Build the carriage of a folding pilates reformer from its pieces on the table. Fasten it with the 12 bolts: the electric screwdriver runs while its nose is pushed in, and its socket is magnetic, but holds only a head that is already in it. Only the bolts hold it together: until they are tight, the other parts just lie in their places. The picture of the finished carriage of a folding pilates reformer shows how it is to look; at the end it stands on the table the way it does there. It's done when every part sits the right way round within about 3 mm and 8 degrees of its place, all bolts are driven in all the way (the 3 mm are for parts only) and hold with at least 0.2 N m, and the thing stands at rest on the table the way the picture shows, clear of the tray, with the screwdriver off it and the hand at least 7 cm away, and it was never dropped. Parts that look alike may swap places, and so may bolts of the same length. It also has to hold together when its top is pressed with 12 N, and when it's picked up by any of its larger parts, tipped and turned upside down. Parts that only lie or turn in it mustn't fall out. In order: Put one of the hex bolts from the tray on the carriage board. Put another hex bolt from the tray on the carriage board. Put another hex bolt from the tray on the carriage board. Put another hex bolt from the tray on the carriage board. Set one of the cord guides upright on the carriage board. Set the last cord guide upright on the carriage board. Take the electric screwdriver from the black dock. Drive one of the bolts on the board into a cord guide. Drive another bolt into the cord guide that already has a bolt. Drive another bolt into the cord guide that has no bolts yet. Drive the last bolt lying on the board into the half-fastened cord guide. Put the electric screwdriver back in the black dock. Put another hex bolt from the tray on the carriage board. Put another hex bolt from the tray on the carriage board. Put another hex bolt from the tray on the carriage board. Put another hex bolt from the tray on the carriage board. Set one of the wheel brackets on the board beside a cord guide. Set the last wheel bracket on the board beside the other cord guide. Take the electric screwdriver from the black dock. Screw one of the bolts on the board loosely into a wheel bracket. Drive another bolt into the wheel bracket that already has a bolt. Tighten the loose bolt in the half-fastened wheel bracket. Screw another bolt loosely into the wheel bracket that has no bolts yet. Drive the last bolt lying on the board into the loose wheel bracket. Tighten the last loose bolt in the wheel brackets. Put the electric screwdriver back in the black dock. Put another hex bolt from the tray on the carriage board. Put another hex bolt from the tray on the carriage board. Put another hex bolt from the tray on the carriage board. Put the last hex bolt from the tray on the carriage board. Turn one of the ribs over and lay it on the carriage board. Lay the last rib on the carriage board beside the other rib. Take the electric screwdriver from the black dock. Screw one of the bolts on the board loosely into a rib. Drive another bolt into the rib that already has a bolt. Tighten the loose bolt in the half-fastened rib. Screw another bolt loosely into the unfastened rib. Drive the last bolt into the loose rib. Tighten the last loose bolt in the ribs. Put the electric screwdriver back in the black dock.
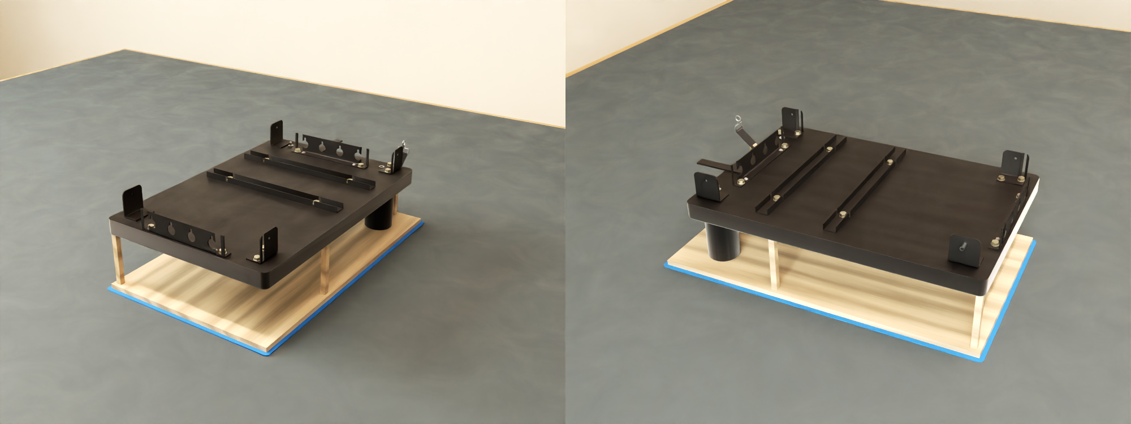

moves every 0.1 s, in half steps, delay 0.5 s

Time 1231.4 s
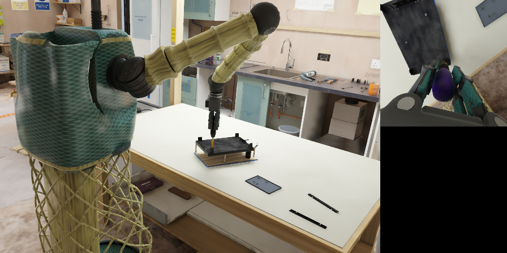C520 R533641655500600501480501402032e566506568

hold
R500502500
hold
hold
hold
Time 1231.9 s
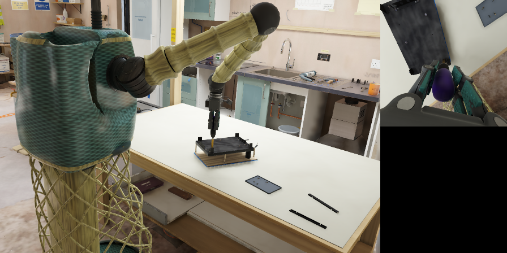C520 R533641655500600501480501402032e566506568

hold
Re496496506
hold
hold
R498506500
